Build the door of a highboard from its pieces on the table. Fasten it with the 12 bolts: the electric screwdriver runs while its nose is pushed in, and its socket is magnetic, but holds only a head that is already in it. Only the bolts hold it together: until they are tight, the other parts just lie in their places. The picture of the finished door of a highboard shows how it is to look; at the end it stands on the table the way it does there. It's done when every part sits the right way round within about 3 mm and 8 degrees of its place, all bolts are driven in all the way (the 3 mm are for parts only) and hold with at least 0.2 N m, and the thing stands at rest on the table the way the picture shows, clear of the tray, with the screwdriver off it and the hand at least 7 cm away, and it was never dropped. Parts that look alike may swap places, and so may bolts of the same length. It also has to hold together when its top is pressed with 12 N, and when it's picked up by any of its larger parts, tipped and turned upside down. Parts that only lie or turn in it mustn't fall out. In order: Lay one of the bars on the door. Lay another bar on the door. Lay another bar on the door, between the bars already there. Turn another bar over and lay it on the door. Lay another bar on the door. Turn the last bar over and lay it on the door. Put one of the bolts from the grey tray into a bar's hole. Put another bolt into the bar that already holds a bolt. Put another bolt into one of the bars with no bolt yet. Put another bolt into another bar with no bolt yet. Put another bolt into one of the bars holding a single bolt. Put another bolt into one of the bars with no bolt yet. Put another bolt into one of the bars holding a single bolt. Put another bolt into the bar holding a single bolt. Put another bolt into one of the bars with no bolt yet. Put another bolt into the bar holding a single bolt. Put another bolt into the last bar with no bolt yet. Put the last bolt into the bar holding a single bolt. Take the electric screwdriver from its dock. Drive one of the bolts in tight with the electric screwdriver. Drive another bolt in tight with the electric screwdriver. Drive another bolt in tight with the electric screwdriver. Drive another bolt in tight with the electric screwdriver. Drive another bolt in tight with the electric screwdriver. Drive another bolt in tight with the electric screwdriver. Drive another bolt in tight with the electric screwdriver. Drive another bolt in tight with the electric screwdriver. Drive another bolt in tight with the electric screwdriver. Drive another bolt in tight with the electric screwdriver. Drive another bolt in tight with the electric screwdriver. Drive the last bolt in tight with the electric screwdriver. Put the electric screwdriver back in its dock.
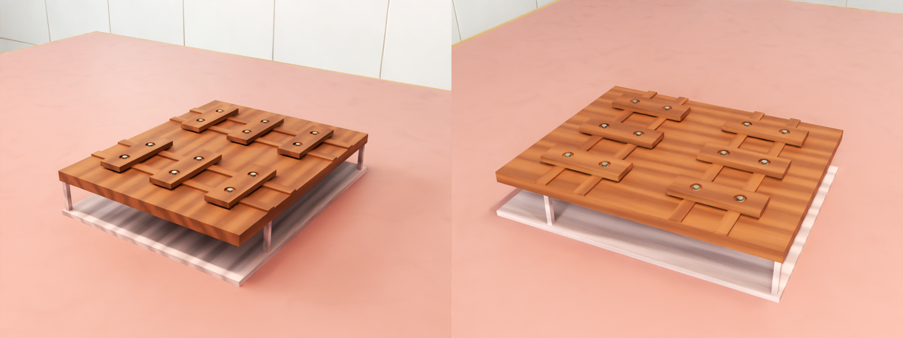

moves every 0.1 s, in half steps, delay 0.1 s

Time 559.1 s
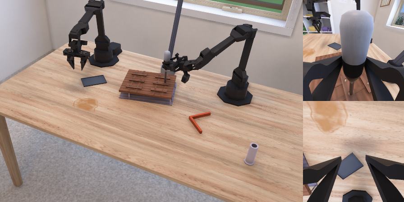C536 R405735643503600497403504525048 L529717644418523552553497585036

L495484503
L493484514
hold
L496484509
L501482496
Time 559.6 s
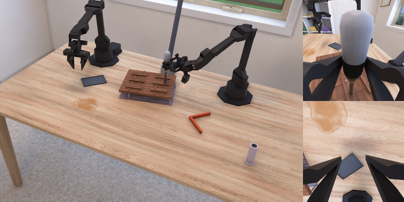C536 R405735643503600497403504525048 L528717643418523552553497585036

L503482487
L503484485
L498484490
L493486504
L490486512
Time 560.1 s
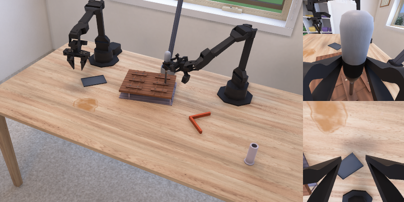C536 R405735643503600497403504525048 L529717643418523552553497585036

L492488512
L496488509
L498490500
L500490498
hold
